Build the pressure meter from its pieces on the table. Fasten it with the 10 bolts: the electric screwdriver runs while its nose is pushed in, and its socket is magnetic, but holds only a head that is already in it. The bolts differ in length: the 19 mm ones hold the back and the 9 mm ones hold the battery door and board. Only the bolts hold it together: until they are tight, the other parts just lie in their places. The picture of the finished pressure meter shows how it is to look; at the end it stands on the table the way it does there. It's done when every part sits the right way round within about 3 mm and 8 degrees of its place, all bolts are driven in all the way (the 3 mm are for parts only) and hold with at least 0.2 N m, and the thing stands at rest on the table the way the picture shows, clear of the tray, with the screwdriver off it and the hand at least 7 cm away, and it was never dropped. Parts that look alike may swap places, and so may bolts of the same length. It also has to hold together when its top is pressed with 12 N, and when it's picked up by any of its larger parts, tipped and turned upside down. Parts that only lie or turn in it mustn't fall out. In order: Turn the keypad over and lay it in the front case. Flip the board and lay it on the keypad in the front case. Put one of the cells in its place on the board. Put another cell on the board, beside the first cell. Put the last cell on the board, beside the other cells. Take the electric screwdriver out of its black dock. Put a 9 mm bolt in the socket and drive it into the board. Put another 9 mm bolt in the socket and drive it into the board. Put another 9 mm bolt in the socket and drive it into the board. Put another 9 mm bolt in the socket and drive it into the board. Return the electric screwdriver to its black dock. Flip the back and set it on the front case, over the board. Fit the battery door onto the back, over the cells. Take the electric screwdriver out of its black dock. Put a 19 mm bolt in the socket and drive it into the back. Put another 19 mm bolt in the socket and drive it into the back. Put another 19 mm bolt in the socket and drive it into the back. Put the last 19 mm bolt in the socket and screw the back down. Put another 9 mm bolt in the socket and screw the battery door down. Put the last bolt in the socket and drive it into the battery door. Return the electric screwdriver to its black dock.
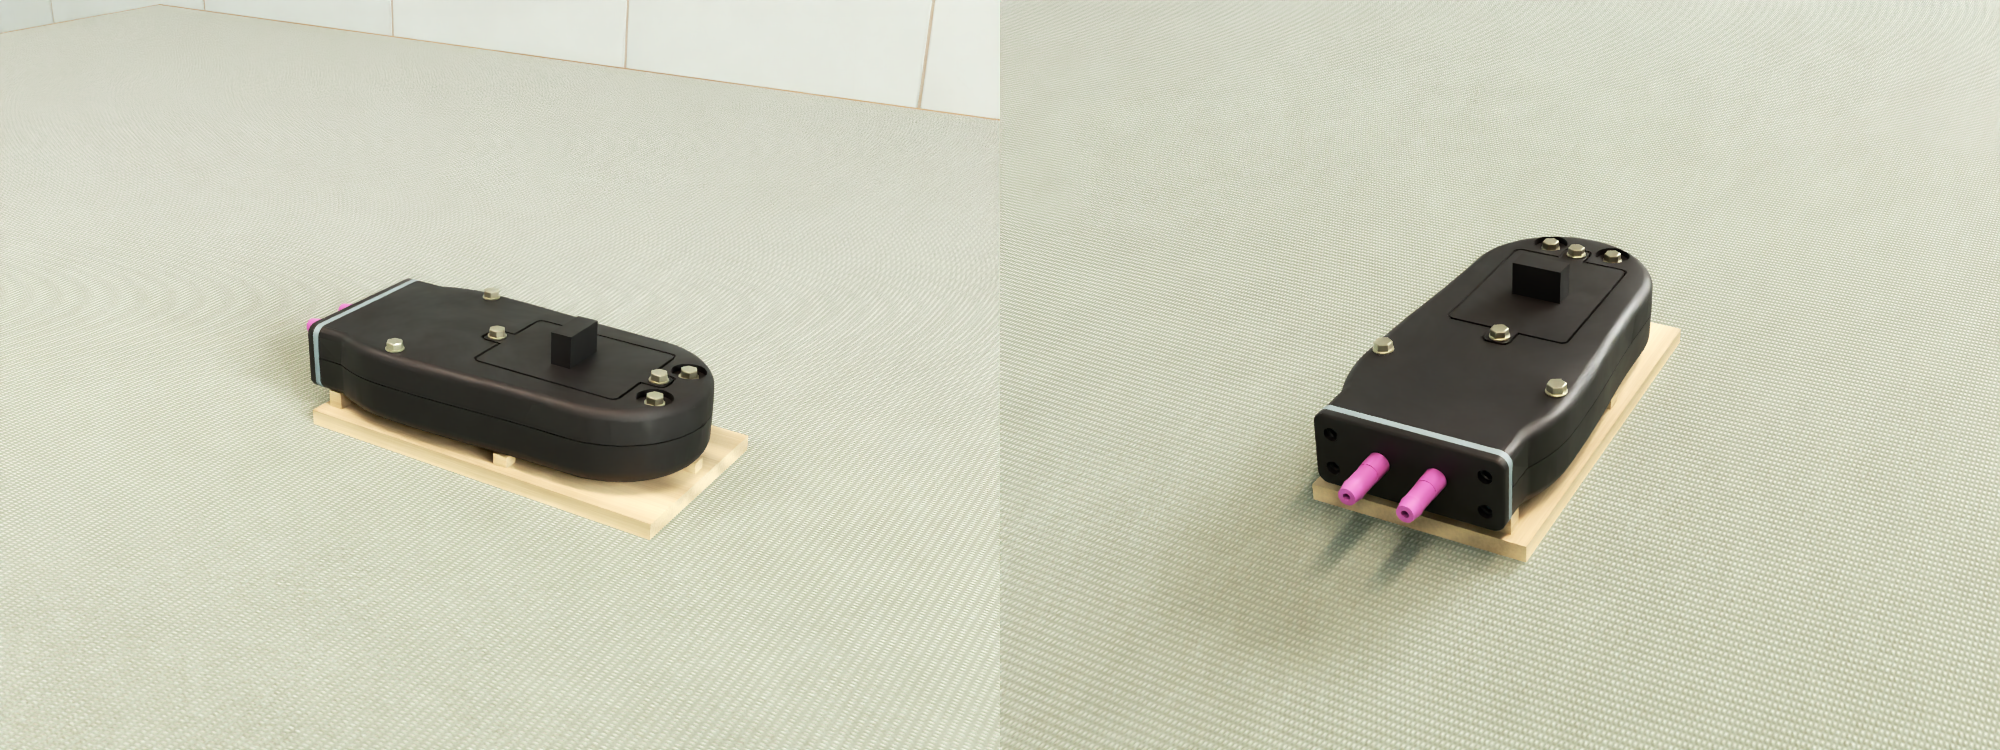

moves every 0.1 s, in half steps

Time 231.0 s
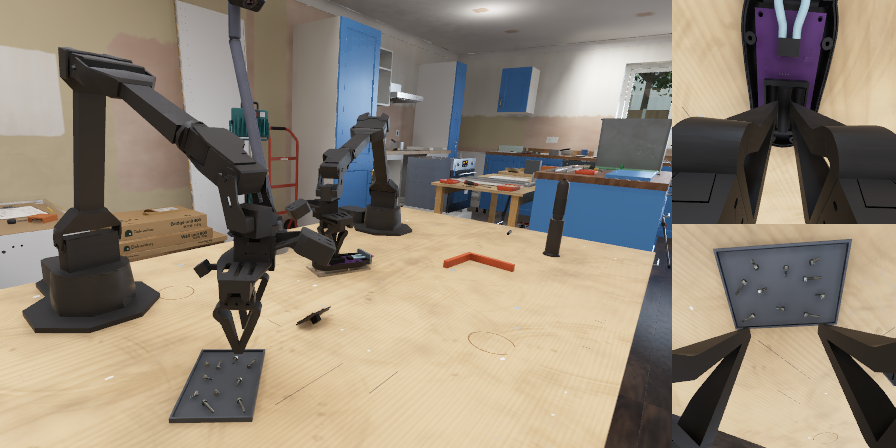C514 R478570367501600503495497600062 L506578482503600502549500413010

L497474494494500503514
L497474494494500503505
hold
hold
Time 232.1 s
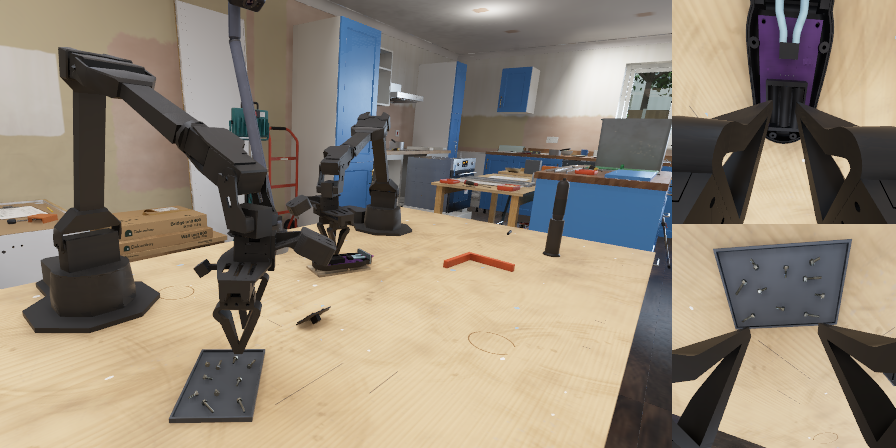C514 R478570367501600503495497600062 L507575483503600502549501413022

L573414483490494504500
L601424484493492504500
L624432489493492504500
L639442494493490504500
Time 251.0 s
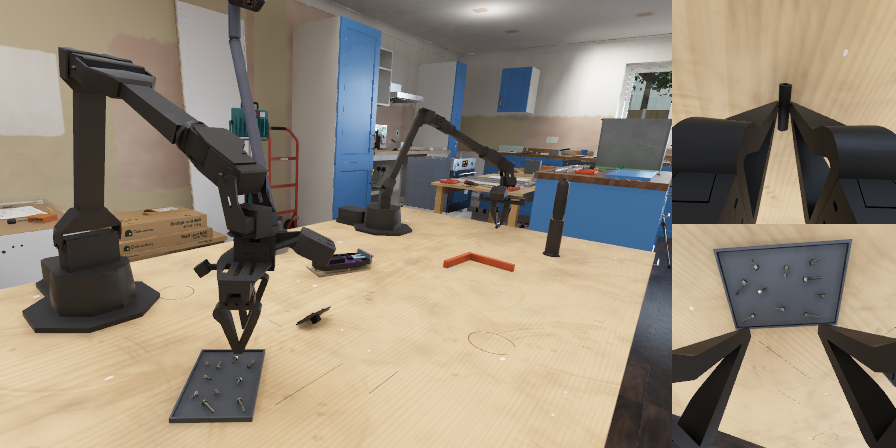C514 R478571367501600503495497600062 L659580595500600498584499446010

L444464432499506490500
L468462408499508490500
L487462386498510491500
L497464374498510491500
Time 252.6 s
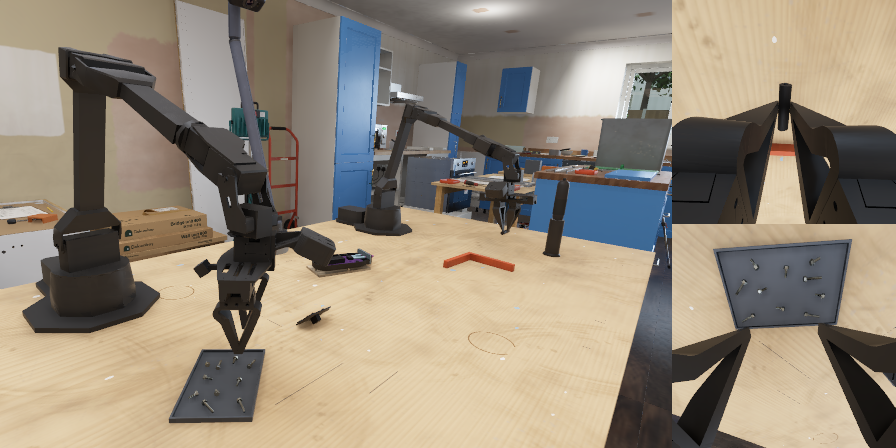C514 R478571367501600503495497600062 L632568524505600494573492432010

L410466379493512498500
L405468384493512498500
L397472391494512500500
L391476396496510501500
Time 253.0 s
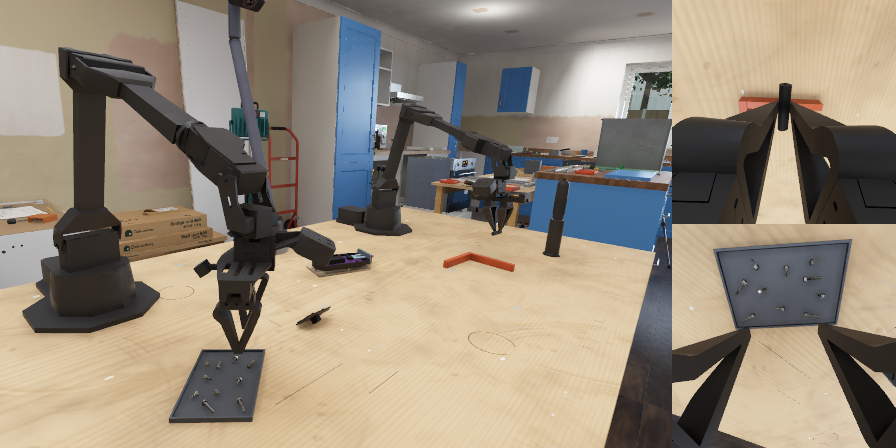C514 R478571367501600503495497600062 L618565507504600491570491429010

L386480403496510501497
L385484410497510503497
L380488417499510501500
L377490422499512501500
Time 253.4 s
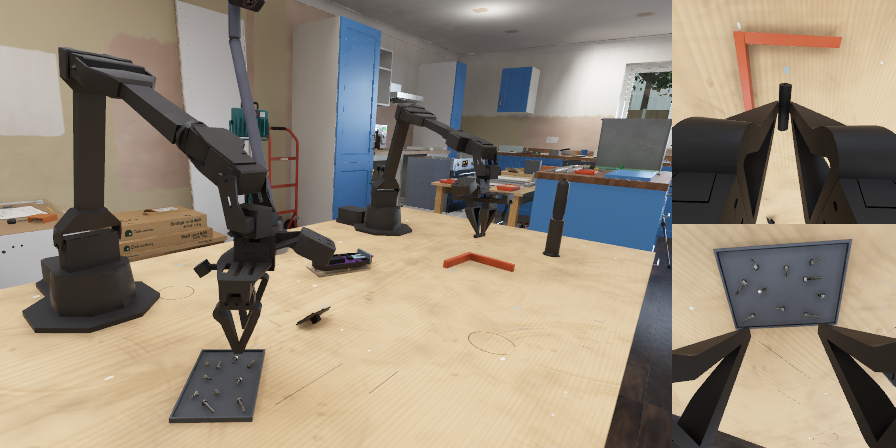C514 R478571367501600503495497600062 L600564494502600491566492426010

L372492429500512503500
L371492433500512503500
L366492440500510503500
L361492447500510503500
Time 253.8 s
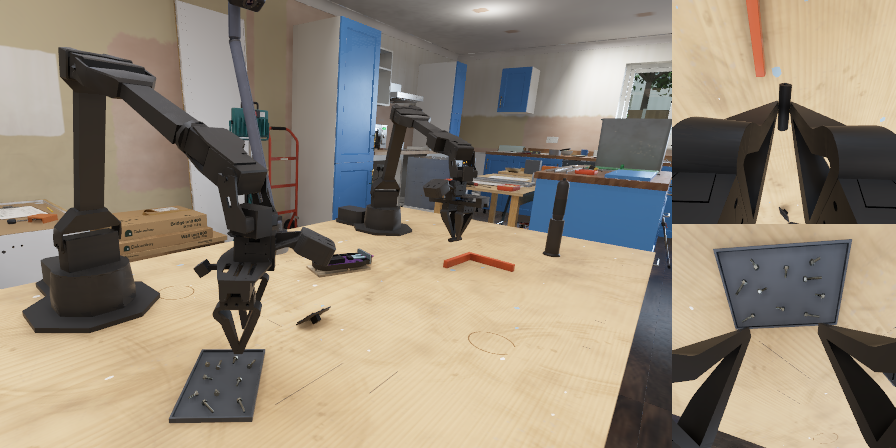C514 R478571367501600503495497600062 L581565484500600493563495422010

L357492454499510501500
L355492461499510501500
L353492468499510501500
L354492475500512503500
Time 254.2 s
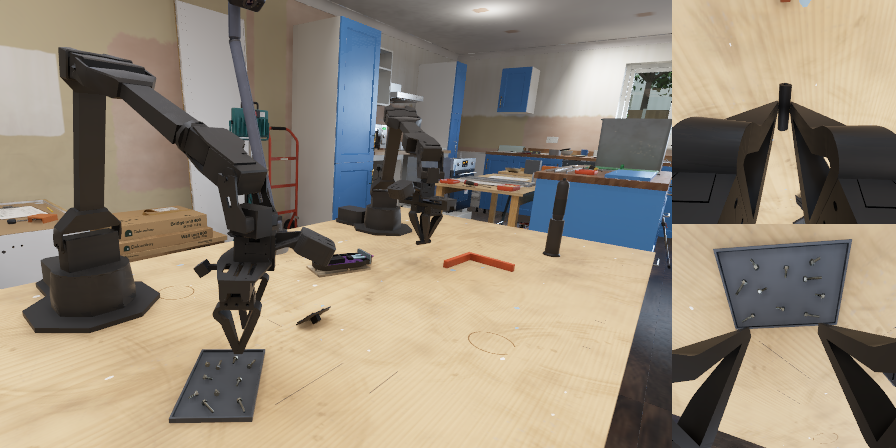C514 R478571367501600503495497600062 L559565479498600494559496419010

L352492482501512501500
L350492489501510501500
L350490497501510501500
L348492504499510501500
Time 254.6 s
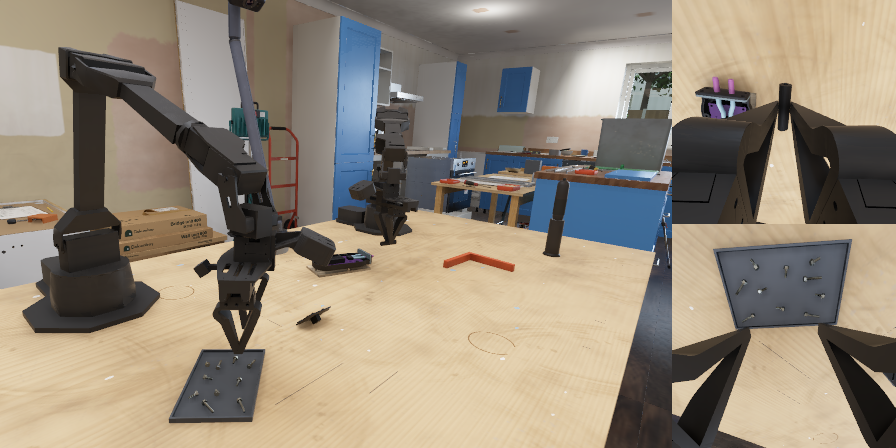C514 R478571367501600503495497600062 L537566478498600497555499417010

L351492513499510501497
L350494518499510501500
L364498522500510500500
L381504520499508501500
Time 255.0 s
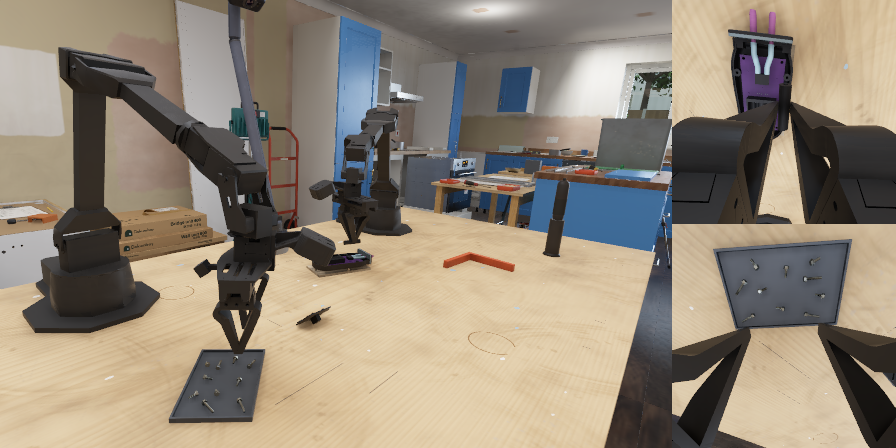C514 R478571367501600503495497600062 L518567480497600498552500415010

L411514518499508501500
L441522515500504500500
L465524509
L483522505
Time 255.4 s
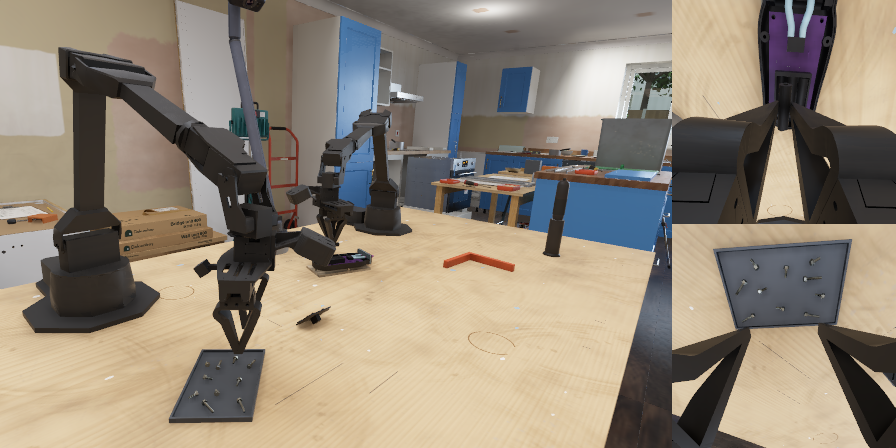C514 R478571367501600503495497600062 L504571484498600500549501413010

L491516502
hold
hold
hold
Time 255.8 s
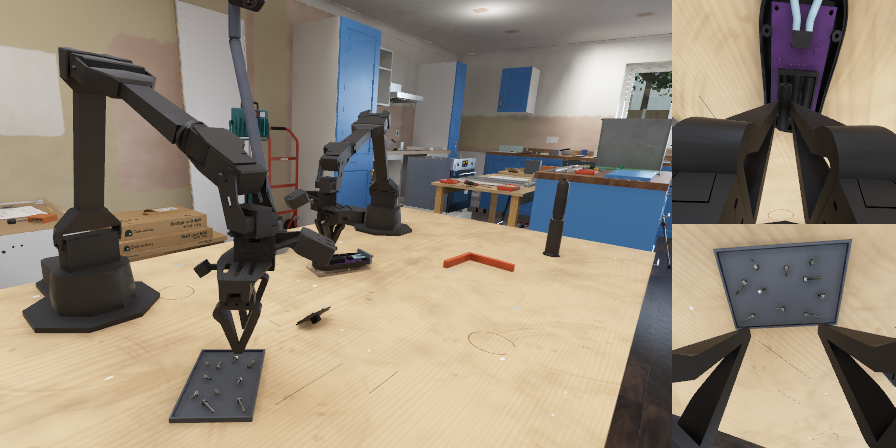C514 R478571367501600503495497600062 L504574484498600500549501413010

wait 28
L497494500499500501497
L497494500499500501497
L497494500499500501497
L497494500499500501497
L497494500499500501497
L497494500499500501497
L499494499500502497497
L500494497503502489497
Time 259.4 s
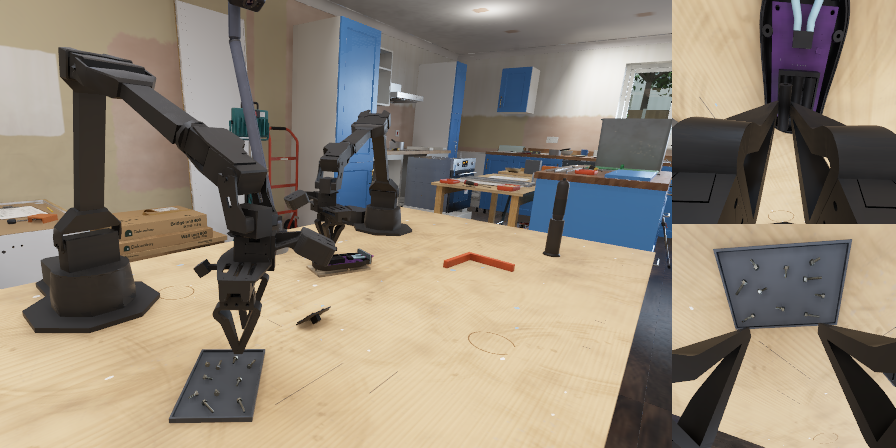C514 R478571367501600503495497600062 L504574484498600500549501413010

L500496497507502481500
L500498497510500475500
L500500497507500478500
L499500496
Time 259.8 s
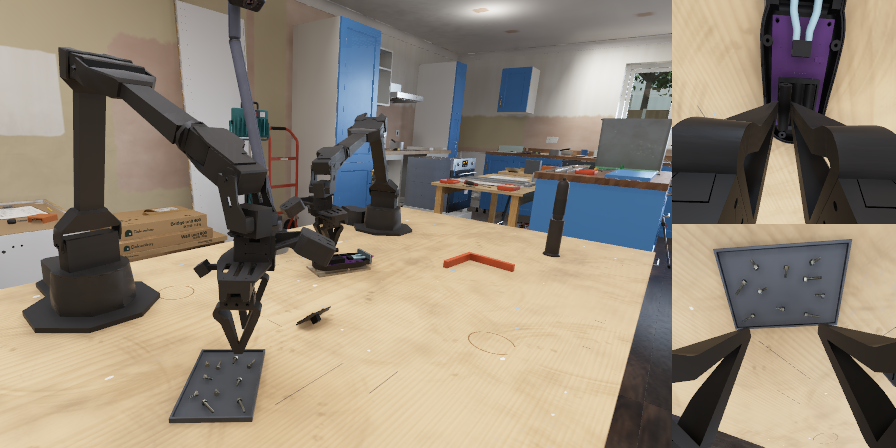C514 R478571367501600503495497600062 L505575485508600505549501413010

L497498494499500493500
L493492493
L492490491
L489488491
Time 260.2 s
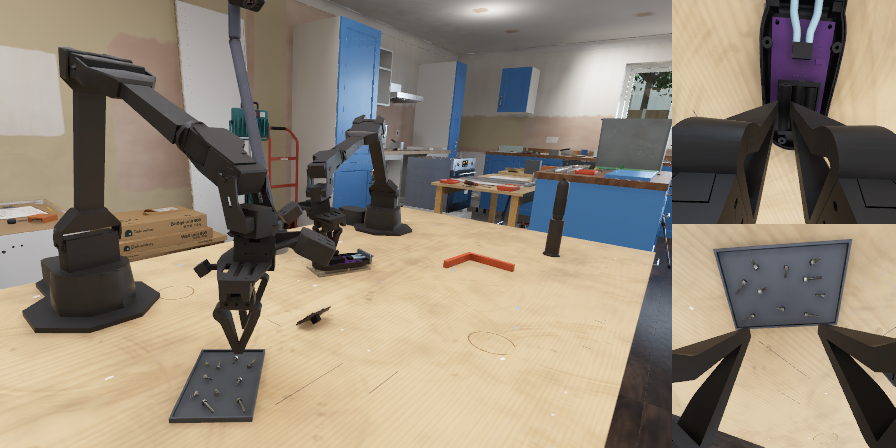C514 R478571367501600503495497600062 L505577485513599507549500413010

L489480491496502504500
L491470490491502508500
L493464490488502513500
L493462490483500517500
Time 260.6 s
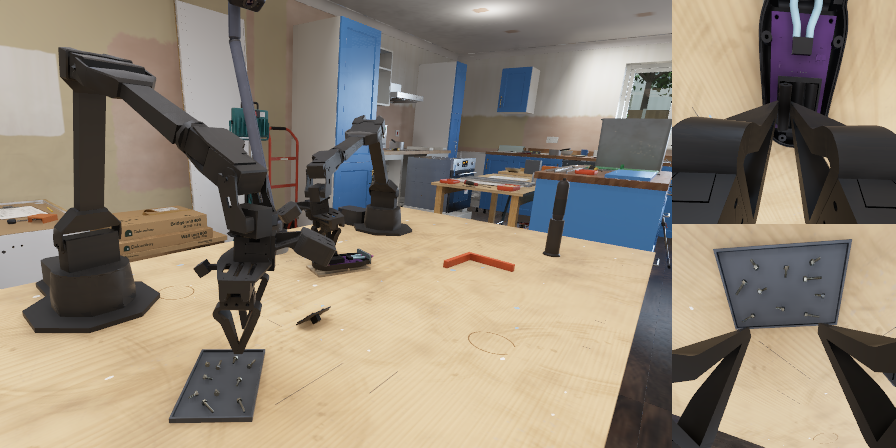C514 R478571367501600503495497600062 L504577485512599507548500412010

L495460491482500522500
L495460491480498523497
L495460491480500523497
L495460491482498519497
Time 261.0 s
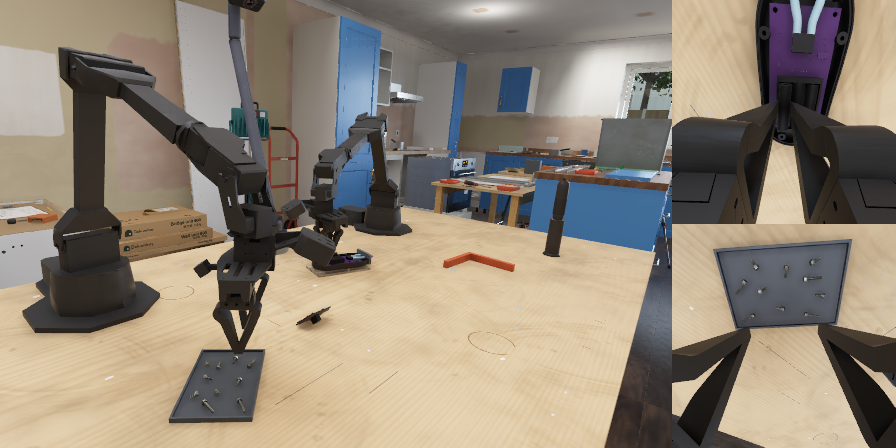C514 R478571367501600503495497600062 L504578484504600503548500412010

L495460491484500515500
L496460493488500511497
hold
hold
